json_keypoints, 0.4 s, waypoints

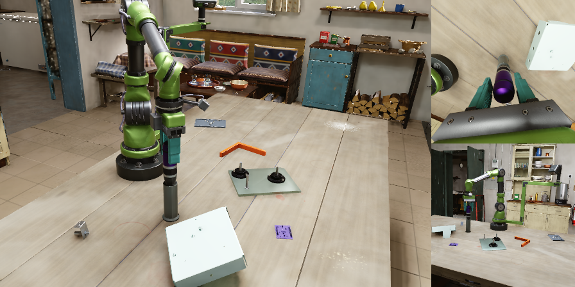R 237 -192 958, 0 0 -100, 77 -63 0, 48. Camera 668 -895 1361, -36 84 -41, 91 41 4
{"arm": {"points": [237.4, -191.5, 1078.2, 210.9, -170.3, 958.2, 263.8, -213.6, 958.3]}}

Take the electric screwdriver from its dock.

{"arm": {"points": [238.6, -191.4, 1053.1, 212.2, -170.5, 933.0, 265.0, -213.8, 933.2]}}
